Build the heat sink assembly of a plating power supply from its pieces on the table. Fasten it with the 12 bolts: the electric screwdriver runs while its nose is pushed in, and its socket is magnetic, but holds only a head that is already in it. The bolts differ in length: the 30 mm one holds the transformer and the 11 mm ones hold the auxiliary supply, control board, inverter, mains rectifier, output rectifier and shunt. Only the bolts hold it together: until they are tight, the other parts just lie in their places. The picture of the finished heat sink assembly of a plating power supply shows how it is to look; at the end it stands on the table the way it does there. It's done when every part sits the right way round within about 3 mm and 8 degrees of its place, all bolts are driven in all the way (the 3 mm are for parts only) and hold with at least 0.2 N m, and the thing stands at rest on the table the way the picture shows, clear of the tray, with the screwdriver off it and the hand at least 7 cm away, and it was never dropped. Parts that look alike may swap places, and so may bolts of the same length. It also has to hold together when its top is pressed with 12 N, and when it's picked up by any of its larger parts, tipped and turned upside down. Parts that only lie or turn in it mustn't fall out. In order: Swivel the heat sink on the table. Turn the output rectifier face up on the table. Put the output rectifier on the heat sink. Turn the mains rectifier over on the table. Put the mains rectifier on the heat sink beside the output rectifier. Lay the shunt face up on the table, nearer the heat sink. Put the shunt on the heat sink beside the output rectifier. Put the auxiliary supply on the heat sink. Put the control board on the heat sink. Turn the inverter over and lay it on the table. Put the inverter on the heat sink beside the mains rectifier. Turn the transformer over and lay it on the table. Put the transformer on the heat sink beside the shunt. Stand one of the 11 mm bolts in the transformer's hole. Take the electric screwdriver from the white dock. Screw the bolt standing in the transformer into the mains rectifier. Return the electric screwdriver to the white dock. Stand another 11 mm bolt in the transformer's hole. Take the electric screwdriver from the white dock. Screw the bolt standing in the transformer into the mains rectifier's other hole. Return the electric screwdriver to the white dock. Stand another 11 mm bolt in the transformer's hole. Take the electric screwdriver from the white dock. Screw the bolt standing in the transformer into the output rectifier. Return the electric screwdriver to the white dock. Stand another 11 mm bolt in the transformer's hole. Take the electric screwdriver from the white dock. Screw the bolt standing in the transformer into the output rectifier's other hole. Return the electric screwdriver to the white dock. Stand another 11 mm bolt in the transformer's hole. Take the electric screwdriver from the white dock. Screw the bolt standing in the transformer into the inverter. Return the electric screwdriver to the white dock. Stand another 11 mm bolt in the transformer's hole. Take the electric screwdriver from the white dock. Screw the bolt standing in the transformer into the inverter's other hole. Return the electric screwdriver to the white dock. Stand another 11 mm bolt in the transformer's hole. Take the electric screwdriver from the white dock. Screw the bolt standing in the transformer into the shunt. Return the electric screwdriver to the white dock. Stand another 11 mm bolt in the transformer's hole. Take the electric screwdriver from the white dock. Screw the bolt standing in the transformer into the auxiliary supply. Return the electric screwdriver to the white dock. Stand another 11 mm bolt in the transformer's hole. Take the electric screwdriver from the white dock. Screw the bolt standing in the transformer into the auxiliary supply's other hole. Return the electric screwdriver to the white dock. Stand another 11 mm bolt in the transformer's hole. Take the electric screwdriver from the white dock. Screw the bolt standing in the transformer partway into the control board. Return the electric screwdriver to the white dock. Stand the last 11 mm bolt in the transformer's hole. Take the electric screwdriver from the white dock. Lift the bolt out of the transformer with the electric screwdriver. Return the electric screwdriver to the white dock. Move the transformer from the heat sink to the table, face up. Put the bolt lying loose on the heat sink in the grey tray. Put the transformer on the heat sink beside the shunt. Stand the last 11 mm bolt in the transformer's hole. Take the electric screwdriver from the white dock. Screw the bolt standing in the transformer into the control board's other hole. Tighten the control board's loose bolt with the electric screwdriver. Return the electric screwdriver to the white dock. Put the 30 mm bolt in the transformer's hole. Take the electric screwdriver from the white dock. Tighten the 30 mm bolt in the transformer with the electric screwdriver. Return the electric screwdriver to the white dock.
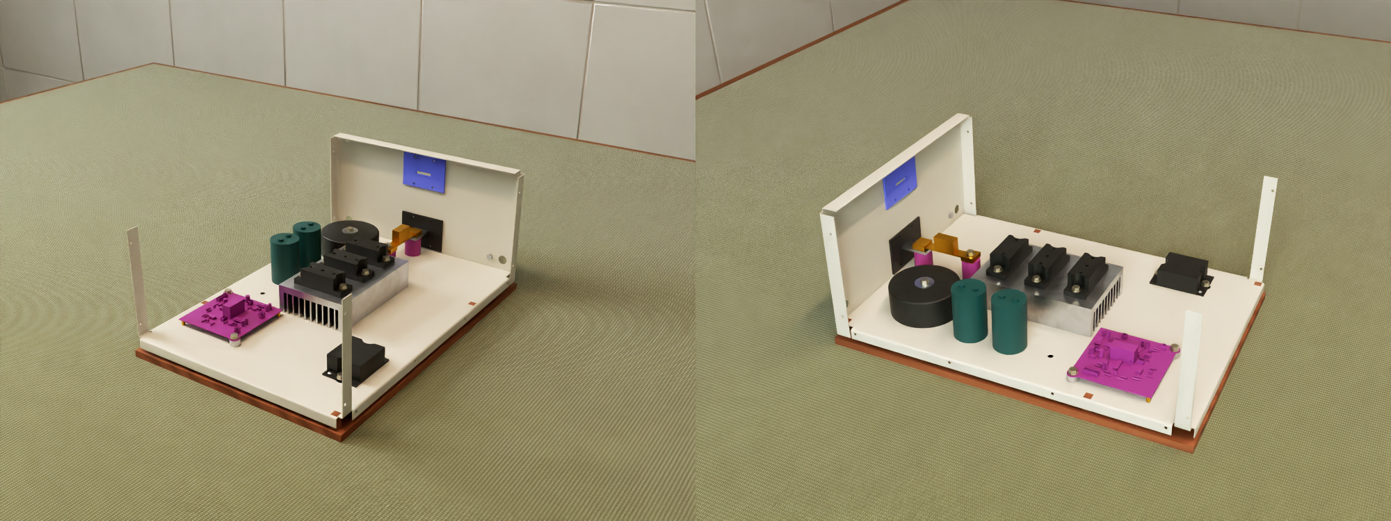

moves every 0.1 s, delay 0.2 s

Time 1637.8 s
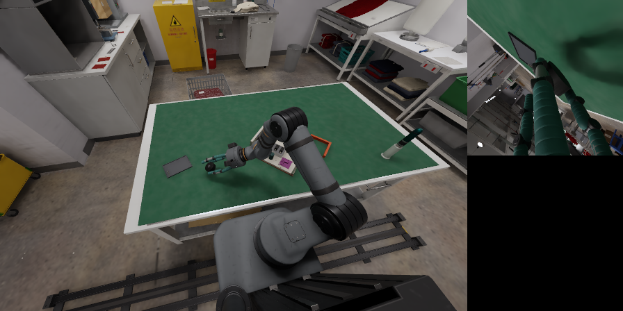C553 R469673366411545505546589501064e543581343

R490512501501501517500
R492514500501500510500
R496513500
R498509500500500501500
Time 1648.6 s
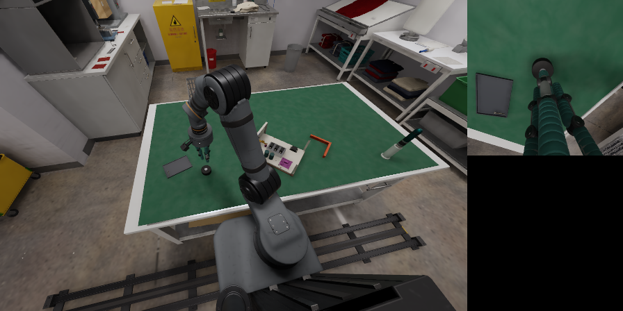C553 R467660371498600501600502500022e498549336

R527488511500495500500
R536493515501493501500
R543497517501491501500
R546500518501491501500
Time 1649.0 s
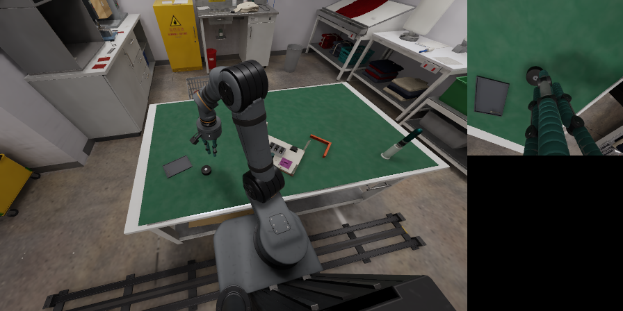C553 R478653375497600501600503508022e507546335

R547501519501491501500
R547500519502490501500
R548499519502490501500
R548499519502490501500
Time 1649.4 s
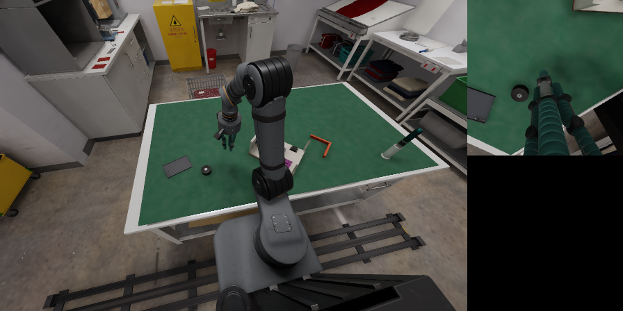C553 R498653383495600503597505522022e520545337

R548500520502491501500
R547500520502491501500
R547500519502490501500
R546501518502490500500
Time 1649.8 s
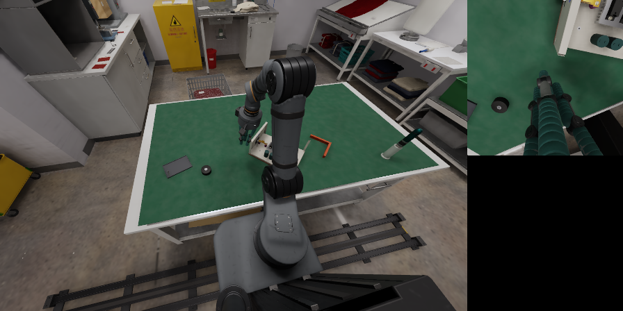C553 R519653392492600505593506536022e534545340

R544504517502491500500
R537510515502493501500
R526519512501495500500
R514524508501497500500
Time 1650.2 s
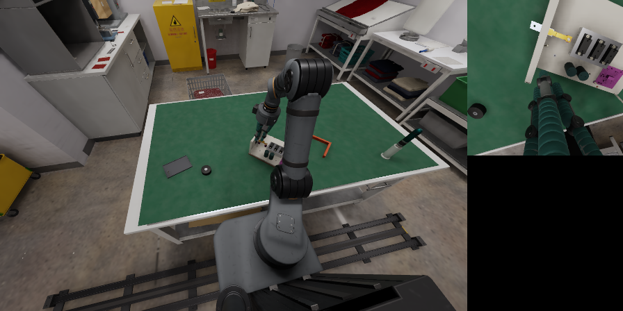C553 R539654399489599506587506549022e546548345

R502524505
R496521503
R493517504
R493514504
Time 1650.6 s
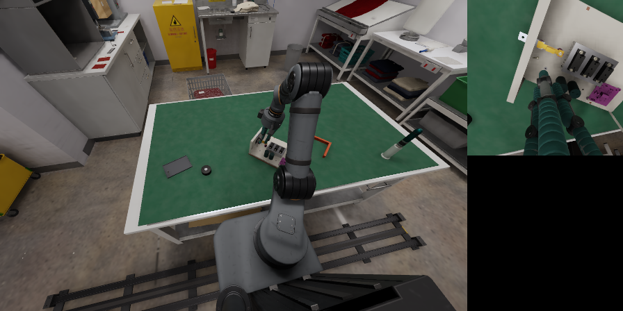C553 R543664403488599506585507553022e551552352

R493512504
R494509503
R496506503
R498504501
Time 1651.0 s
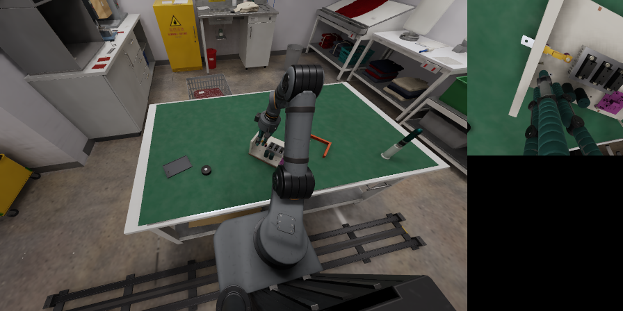C553 R540670404489599506585506553022e549556357

hold
R500500500
hold
hold
hold
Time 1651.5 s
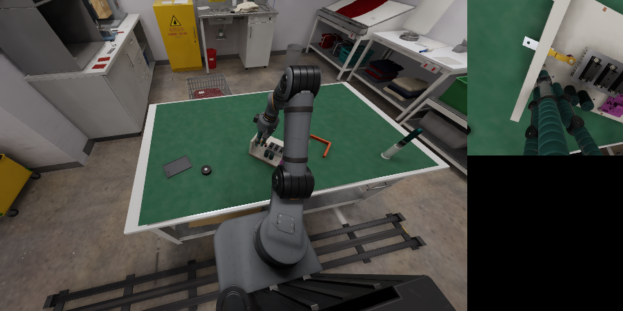C553 R540672405489599506585506553022e548557358

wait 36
R500500500500500500486
R500501500
R500502500
R500505500
R500507500
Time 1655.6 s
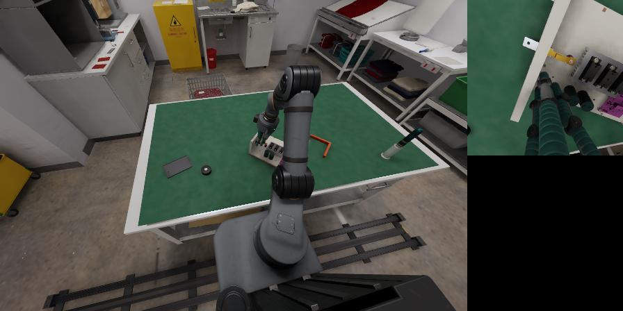C553 R540672405489599506585506553012e548557358

R500510500
R499511501
R499512501
R499512500
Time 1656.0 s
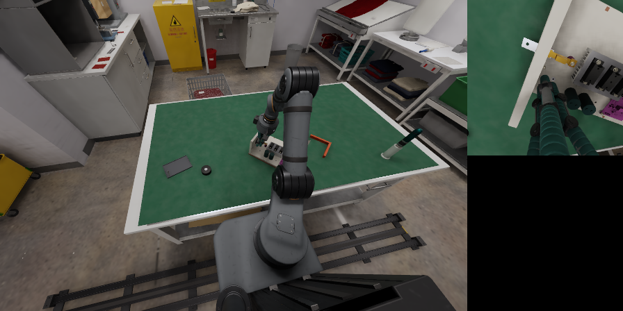C553 R540675405489599506585506552006e548558360

R500509501
R500506502
R500503503
R500502503
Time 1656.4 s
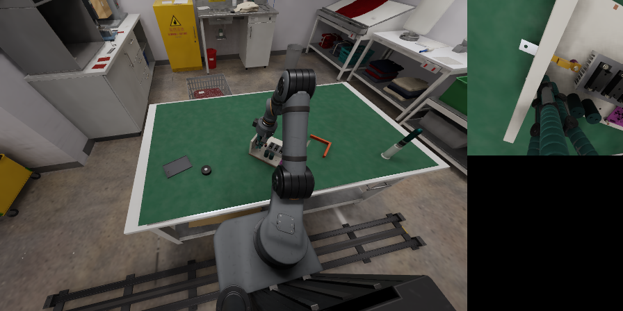C553 R539680405489599506585506552006e548561363

hold
R500501501
hold
hold
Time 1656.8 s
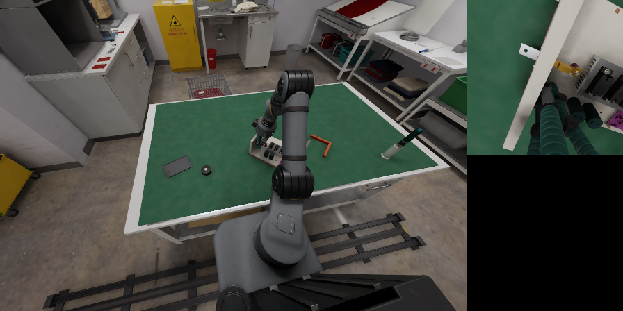C553 R539681406489599506585506552006e548562364

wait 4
R500501500
hold
R500501500
R500501500
R500501500
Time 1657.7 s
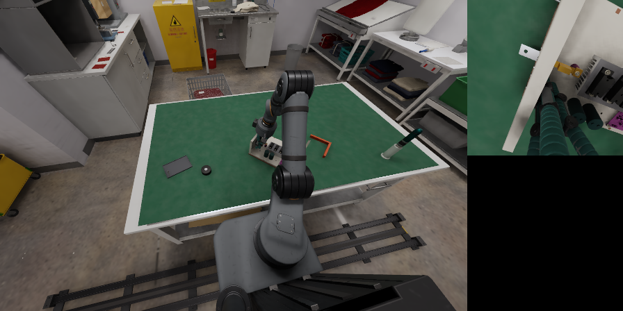C553 R539681407489599506585506552006e548563364

R500501501
R500501500
R500501500
R500501500
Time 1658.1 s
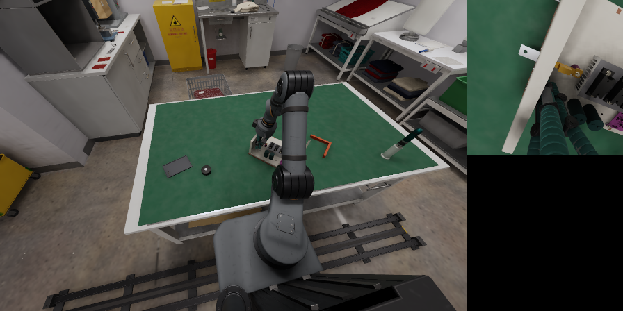C553 R539682407489599506585506552006e548563364

hold
R500501500
R500501500
R500501500
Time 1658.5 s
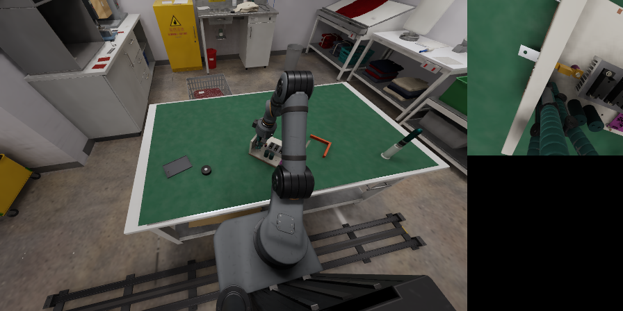C553 R539682407489599506585506552006e548563365

R500502500
R500500500
hold
hold
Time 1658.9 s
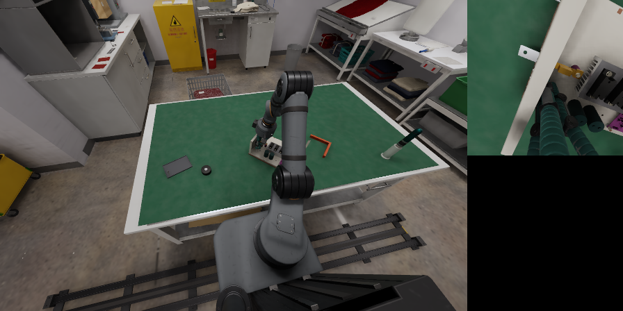C553 R539682407489599507585506552005e548563365

hold
hold
hold
hold
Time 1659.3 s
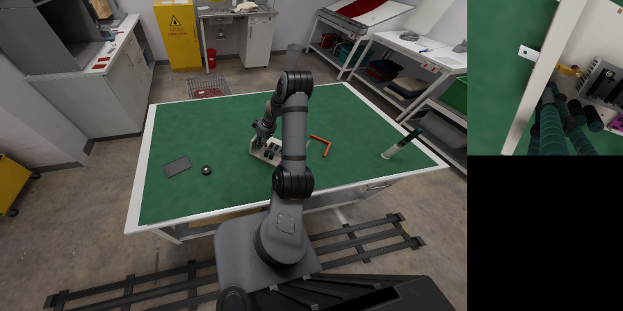C553 R539682407489599506585506552006e548563365

hold
hold
hold
hold
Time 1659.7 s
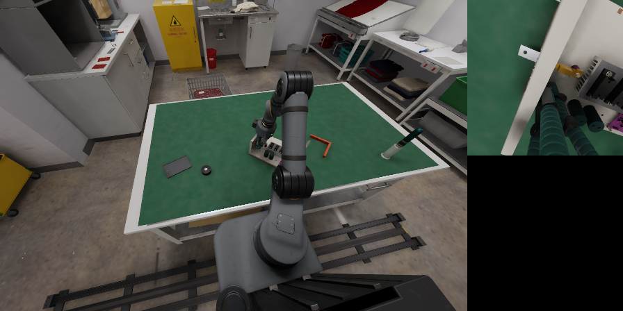C553 R539682407489599506585506552006e548563365

R500501500
hold
hold
hold
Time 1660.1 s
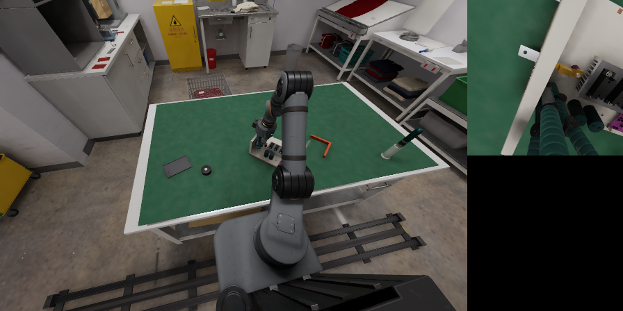C553 R539682407489599506585506552005e548563365

hold
hold
R500501499
R500501498
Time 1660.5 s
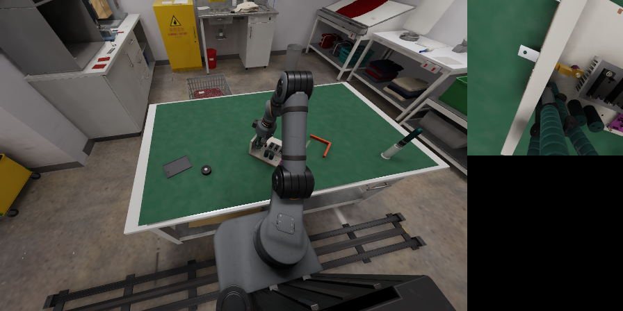C553 R539682407489599507585506552006e548563365

R500501497
R499501497
R499501497
R500501497
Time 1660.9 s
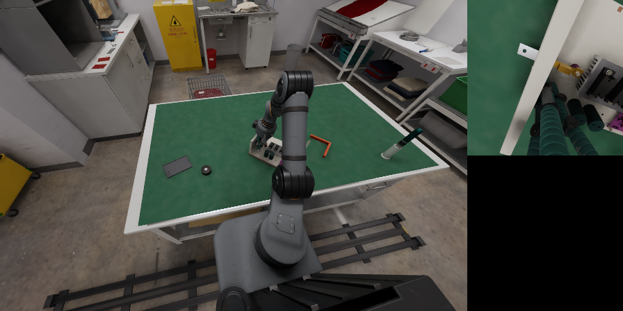C553 R539682406489599507585506552006e548563364

R500501496
R500501496
R500501497
R500501497
